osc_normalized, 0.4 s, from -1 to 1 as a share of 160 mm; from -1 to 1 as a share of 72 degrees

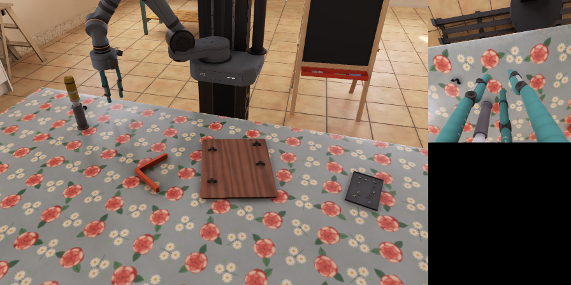R 352 -366 86, -1 1 -100, -56 83 1, 51. Base. Camera 1397 435 766, -76 -25 -60, -31 95 -1

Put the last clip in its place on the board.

[-0.048, -0.542, -0.090, -0.003, -0.001, 0.158, 0.20, 0.000, 0.000, 0.000]
